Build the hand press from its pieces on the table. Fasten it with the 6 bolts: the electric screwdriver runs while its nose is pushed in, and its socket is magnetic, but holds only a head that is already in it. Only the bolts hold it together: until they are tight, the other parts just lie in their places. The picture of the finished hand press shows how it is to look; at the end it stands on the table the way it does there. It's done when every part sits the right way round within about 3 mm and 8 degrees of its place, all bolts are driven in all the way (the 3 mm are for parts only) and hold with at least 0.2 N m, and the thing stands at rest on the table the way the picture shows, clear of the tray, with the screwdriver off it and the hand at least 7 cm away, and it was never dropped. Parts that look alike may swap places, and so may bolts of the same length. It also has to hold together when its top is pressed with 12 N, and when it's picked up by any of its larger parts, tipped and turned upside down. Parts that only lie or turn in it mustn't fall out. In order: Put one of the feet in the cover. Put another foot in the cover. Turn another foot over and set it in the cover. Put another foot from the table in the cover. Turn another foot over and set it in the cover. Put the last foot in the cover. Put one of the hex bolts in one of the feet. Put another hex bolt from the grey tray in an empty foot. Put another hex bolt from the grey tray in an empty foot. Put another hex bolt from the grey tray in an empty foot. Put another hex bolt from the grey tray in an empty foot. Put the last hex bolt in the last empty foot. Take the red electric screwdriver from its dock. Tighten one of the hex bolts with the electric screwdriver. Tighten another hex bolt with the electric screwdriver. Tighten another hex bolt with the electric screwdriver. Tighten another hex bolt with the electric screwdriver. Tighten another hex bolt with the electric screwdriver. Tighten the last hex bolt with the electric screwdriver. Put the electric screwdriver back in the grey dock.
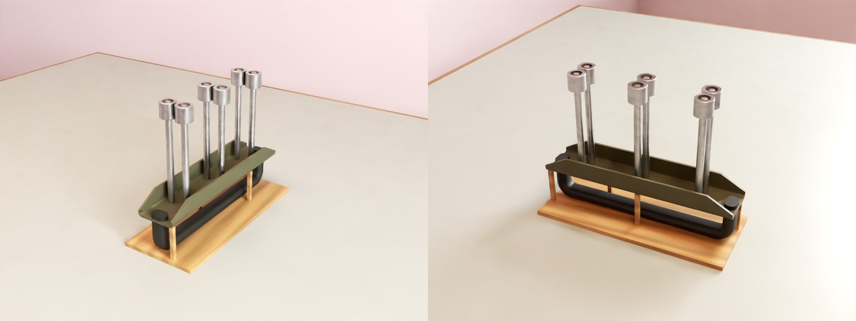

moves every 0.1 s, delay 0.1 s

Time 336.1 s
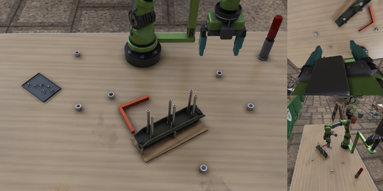C551 R552655420500600500400500501094e508611484

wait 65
R502501500
R505503501
R513511503
R521523505500500500460
R528534506500501500460
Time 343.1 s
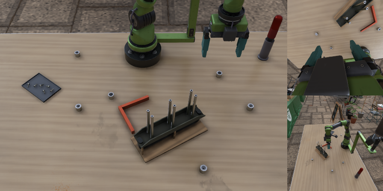C551 R559662422500600500400500501094e510612483

R531541506500502500460
R532544506500502500460
R531544506500502500470
R530545506500502499500
R530546506500502499500
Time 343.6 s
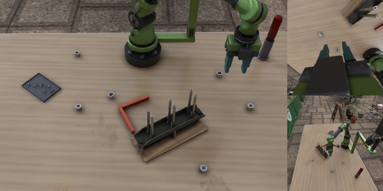C551 R575686425500600500400500505044e519616479

R531546506499502500500
R532545506499502500500
R533545505500502499500
R532546503500502499500
R528545501500502500500
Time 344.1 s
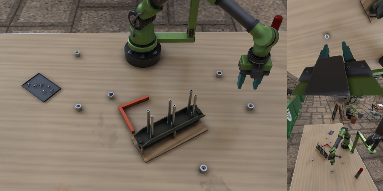C551 R592711428499600500400500509044e532627472

R524540501
R519532501499501499500
R513524502
R507515501
R504508501
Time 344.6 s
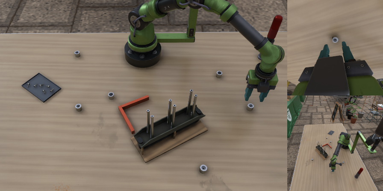C551 R600724429500600499401500510044e541636469

hold
R500501500
hold
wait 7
R500501500
R498504498
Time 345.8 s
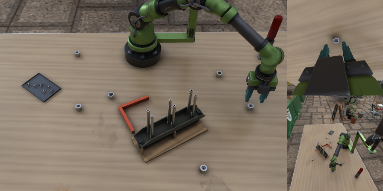C551 R600725429500600499401500510044e541636469

R497509497
R497514495
R497517496
R498515498
R499512500
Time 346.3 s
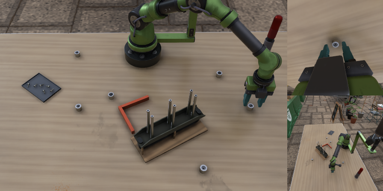C551 R599731427500600499401500510044e542639467

R499509500
R500507500
R500505500
R501504500500500500487
R501503500
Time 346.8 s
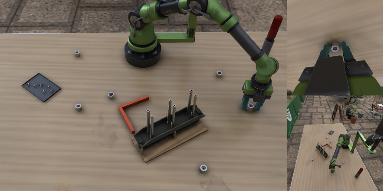C551 R598735427500600499401500510044e543641466

R501502499
hold
hold
R500500500500500500486
hold
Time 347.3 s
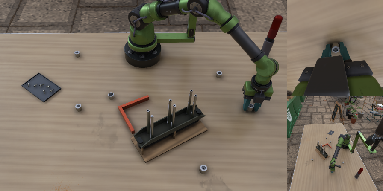C551 R599736427500600499401500510025e543641466

hold
hold
hold
R500500500500500500490
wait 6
R500498500
R499495500
R496486498
R490474497500499500500
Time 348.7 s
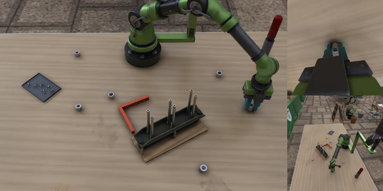C551 R598734427500600499401500510023e542640467

R484463496500497500500
R479456494501494500500
R476454492501491500500
R475454490500488501500
R475455489500487501500
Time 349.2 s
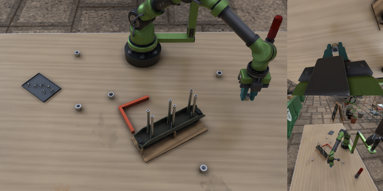C551 R587711423500600499400500497023e530627470

R474455489500487500500
R471456489500487500500
R468459488500486501500
R465463486500486501500
R463467483501487500500
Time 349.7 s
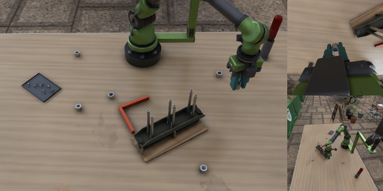C551 R569687415500600499405500470023e518619473

R458474481501487500500
R452484481500487501500
R451493482499489501500
R455498484500492500500
R463501486500495500500
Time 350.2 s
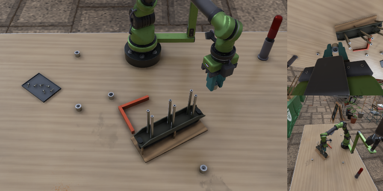C551 R547681407500600499412500453023e508615474

R474504489
R484505493500499501500
R492504496
R497502498
hold
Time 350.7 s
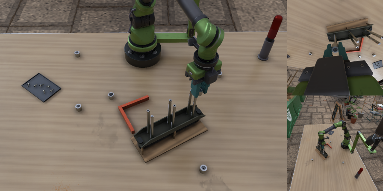C551 R538682403499600500413499451023e506615473

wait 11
R499501501
R498504504
R498507505
R498510506
R498511505
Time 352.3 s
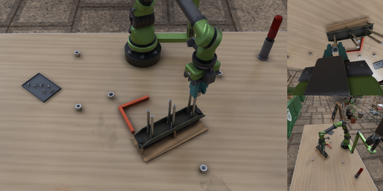C551 R537685405499600499413499451023e505614474

R499510503
R500507501
R500506500
R500505500
R500504500
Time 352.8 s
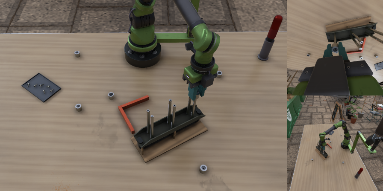C551 R537689406499600500413499451023e505614474

R500502500
R501502500
R501503500
R500504500
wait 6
R500504500
hold
hold
hold
hold
R500502500
R500500500
hold
hold
R500500499
R500501499
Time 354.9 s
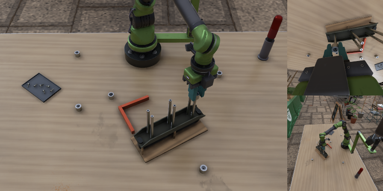C551 R537690405499600500413499451023e505614474

R500502499
hold
R500502499
hold
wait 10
R500501499500500499517
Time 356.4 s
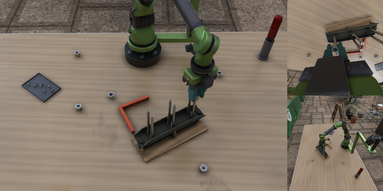C551 R537690405500600500413500451023e505615473

hold
hold
R500501499
hold
hold
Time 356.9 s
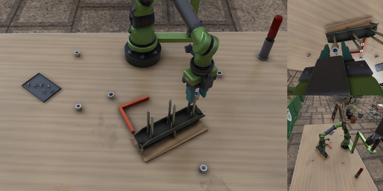C551 R537691405500600500413500451040e505615473

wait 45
R500498500
R500496500
R500493500
R501490500
R501488500
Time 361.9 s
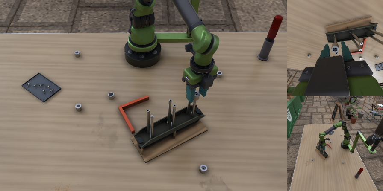C551 R537688405500600500413500451040e505614474

R501486499
R501486495
R501489490500502501500
R502493478500511501500
R504496465500522500504
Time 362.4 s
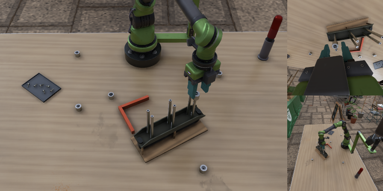C551 R538682402500600500411499454040e506617470

R505503460500531500500
R506511463500536500500
R506519469500539500500
R505524473501540499500
R505525476505538498500
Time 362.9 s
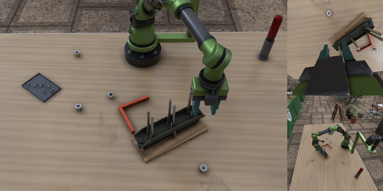C551 R541688382500600501402500521044e514632454

R504525479510535496500
R503525482512533493500
R501525484512531490500
R501525486512531487500
R501526486512532485500
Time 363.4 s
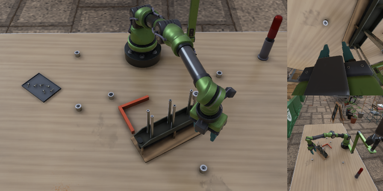C551 R542700373517597517429500570044e512657437

R502527485511532483500
R502528486508531483500
R502529485506526483500
R503529484504520484500
R502527487502513490500
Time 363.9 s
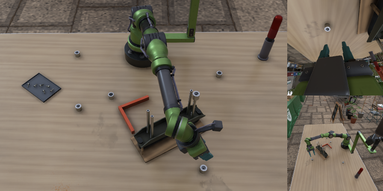C551 R543716365554583514475500597044e500660433

R501521492500506495500
R500513496
R500506498
R501501499
hold
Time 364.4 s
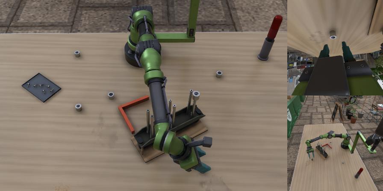C551 R544723362561579510483500599044e499664432

hold
hold
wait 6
R500506499
R500517498
R500521498
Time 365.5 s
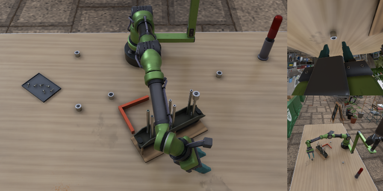C551 R544728362560579510483500599044e499666432

R500517499
R501512499
R501509500
R501507500
R500505500
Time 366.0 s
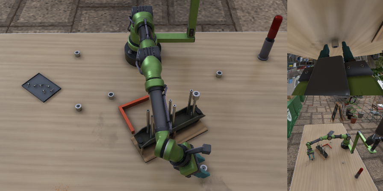C551 R544733361561579510483501599044e499671431

R500504500500500500487
R500503500
R500502500
hold
hold
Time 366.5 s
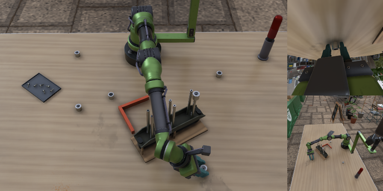C551 R544735361561579510483501599031e499671431

R500500500500500500486
hold
hold
hold
hold
R500500500500500500490
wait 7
R500498500
R499494501
R497484503500501500500
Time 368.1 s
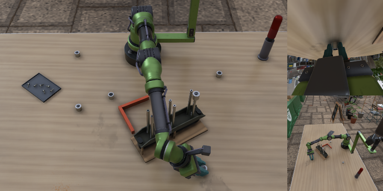C551 R544734362561579510483501599023e499670431

R495471506500503500500
R493460509500507500500
R490454512500513500500
R488452514501519500500
R488452516501523500500
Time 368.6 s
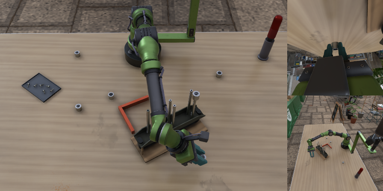C551 R540713367562579498502501600023e495643441

R488452517501525500500
R486453517500526501500
R485453518500526501500
R485452520501525500500
R483453522501525500500
